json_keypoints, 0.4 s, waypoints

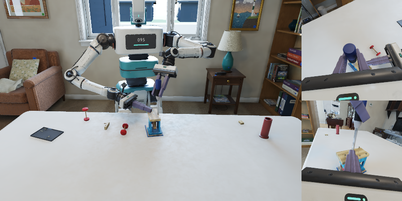R 489 -28 118, 64 75 -20, 76 -65 1, 0. L 541 0 234, 52 -48 -71, -68 -73 -1, 30. Base. Camera 1511 -280 642, -89 22 -40, 24 97 0
{"right": {"points": [412.6, -117.4, 141.9, 481.2, -21.5, 117.5, 496.5, -34.4, 117.6]}, "left": {"points": [477.9, 57.4, 319.1, 523.5, -18.3, 234.0, 557.7, 18.5, 234.5]}, "base": [0.0, 0.0, 0.000]}

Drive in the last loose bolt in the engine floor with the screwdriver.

{"right": {"points": [412.8, -117.3, 140.6, 480.4, -20.6, 115.6, 497.5, -35.2, 115.7]}, "left": {"points": [478.4, 56.7, 328.3, 533.9, -7.4, 242.8, 547.6, 7.2, 243.0]}, "base": [0.1, -0.1, 0.000]}
